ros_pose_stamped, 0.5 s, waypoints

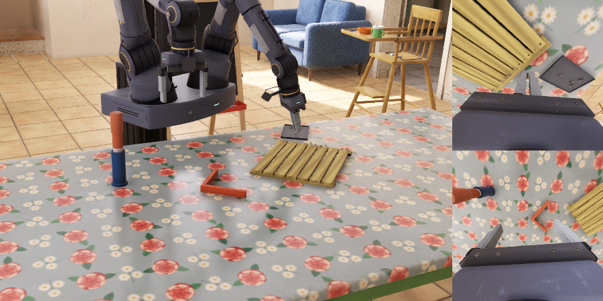R 433 -372 1022, 0 0 -100, 34 94 0, 110. L 503 110 829, 15 22 -96, -84 55 -1, 6. Base. Camera 1514 -1470 1446, -60 72 -36, 76 65 2
right_pose: {position: {x: 0.4329, y: -0.3725, z: 1.0222}, orientation: {x: 0.173, y: 0.985, z: 0.001, w: 0.001}}
right_gripper: {position: 0.1099}
left_pose: {position: {x: 0.5035, y: 0.1099, z: 0.8294}, orientation: {x: -0.473, y: 0.871, z: 0.059, w: 0.121}}
left_gripper: {position: 0.0062}
base: {forward: 0.0000, left: 0.0000, turn_left: 0.000}

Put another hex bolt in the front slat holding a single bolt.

right_pose: {position: {x: 0.4330, y: -0.3723, z: 1.0222}, orientation: {x: 0.173, y: 0.985, z: 0.001, w: 0.001}}
left_pose: {position: {x: 0.5191, y: 0.0940, z: 0.8072}, orientation: {x: -0.400, y: 0.890, z: 0.084, w: 0.203}}
left_gripper: {position: 0.0002}
base: {forward: 0.0000, left: 0.0001, turn_left: -0.001}
